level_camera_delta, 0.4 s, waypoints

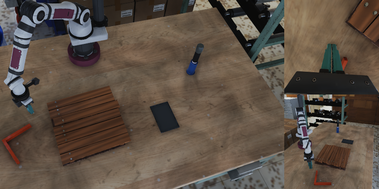R -420 1188 619, 1 100 0, 75 -1 -66, 3. Camera 1210, 7 85 52, 100 -8 0

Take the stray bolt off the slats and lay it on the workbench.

R500505501500500500501
